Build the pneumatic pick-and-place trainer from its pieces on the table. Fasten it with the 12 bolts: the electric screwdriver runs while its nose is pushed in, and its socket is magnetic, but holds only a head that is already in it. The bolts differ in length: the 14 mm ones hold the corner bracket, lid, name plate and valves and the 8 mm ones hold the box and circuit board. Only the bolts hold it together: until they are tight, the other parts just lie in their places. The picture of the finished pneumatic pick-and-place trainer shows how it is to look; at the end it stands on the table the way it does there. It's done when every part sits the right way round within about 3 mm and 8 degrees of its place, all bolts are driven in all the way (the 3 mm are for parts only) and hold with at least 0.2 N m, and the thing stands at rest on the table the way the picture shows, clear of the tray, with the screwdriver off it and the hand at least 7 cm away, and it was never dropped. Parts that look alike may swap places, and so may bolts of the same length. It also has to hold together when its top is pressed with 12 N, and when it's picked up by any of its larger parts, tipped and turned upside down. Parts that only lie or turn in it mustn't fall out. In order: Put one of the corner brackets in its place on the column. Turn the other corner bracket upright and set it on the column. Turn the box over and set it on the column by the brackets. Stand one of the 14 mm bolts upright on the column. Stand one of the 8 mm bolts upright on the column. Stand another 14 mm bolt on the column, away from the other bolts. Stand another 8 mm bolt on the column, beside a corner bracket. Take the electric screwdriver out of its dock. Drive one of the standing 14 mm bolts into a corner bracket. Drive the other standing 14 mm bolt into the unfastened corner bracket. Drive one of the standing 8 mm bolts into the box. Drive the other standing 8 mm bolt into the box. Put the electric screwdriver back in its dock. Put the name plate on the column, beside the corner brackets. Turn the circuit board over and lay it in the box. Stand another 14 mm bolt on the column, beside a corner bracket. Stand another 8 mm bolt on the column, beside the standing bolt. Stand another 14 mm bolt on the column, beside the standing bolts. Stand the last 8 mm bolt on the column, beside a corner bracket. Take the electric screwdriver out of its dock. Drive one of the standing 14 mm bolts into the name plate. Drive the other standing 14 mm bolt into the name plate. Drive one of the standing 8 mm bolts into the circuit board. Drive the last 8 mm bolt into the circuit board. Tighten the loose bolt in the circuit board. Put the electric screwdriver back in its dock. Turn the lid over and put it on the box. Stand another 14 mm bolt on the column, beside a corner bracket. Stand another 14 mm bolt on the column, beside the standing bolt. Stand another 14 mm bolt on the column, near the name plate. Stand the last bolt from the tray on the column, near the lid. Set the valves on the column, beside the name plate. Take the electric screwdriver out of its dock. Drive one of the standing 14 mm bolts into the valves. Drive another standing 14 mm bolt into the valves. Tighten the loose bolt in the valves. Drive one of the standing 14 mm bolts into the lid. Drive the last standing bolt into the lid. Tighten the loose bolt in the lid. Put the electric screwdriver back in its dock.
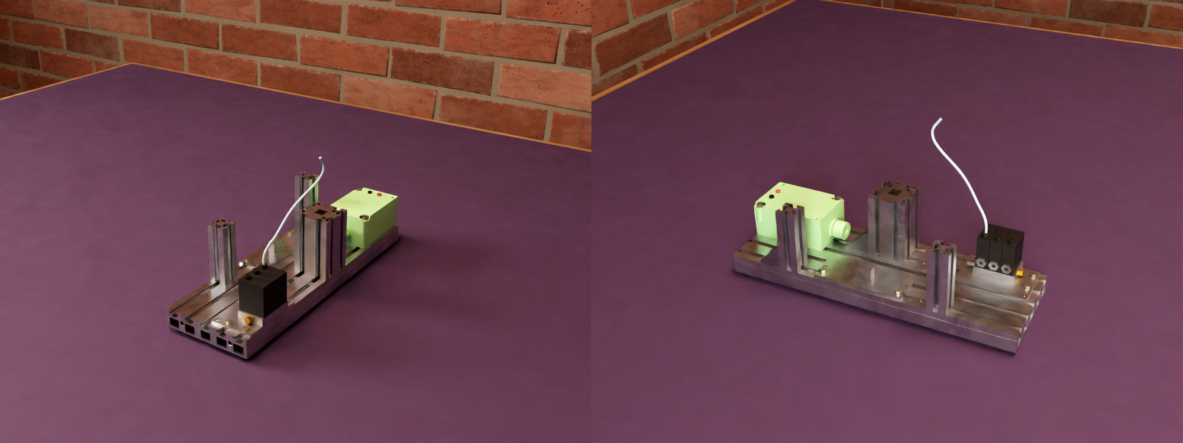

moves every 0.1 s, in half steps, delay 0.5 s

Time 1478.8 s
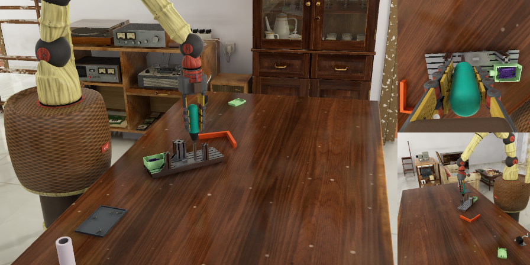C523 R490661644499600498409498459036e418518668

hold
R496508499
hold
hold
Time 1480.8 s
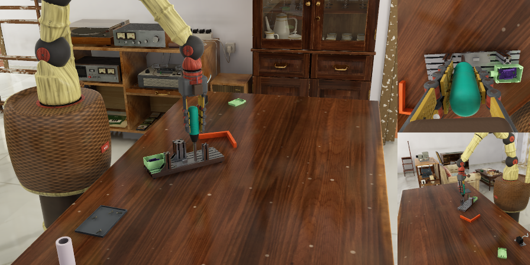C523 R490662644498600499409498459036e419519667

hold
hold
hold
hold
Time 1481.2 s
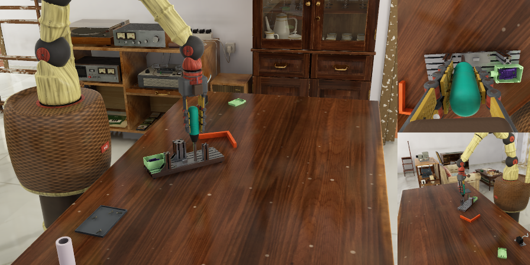C523 R490662644498600499409498459036e420519667

hold
hold
hold
R496508499
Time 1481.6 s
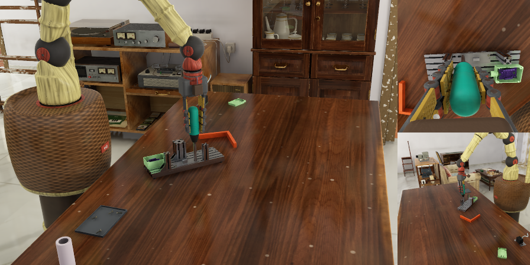C523 R490662644498600499409498459036e420519667

hold
hold
R494508501
hold
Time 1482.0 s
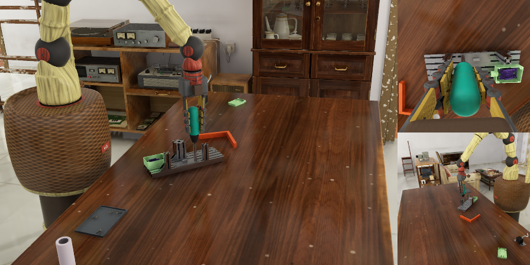C523 R490662644498600499409498459036e420519667

R496508499
R496510499
hold
hold
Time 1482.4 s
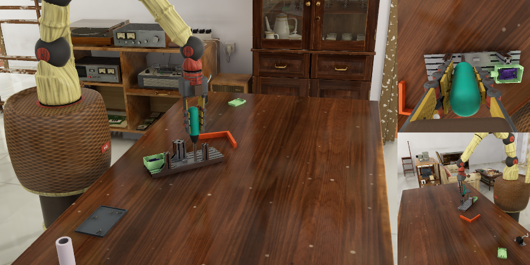C523 R490662644498600499409498459036e420519667

hold
hold
hold
hold
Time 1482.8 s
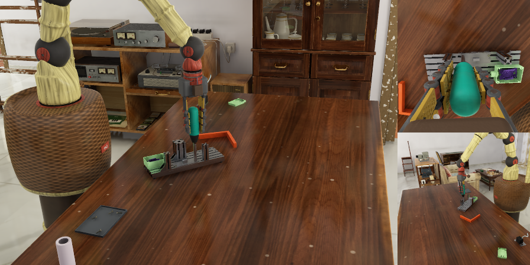C523 R490663644498600499409498459036e420519667

hold
hold
hold
hold
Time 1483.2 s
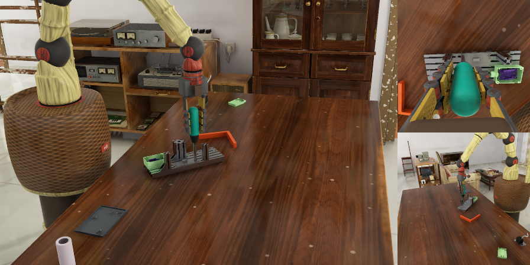C523 R490663644498600498409498458036e420519667

hold
hold
hold
hold
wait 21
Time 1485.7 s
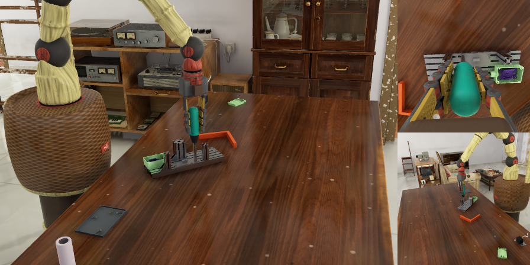C523 R490663644498600499409498459036e420519667

hold
hold
hold
hold
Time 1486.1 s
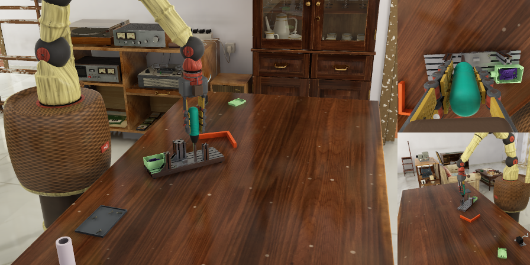C523 R490663644498600499409498459036e420519667

hold
hold
hold
hold
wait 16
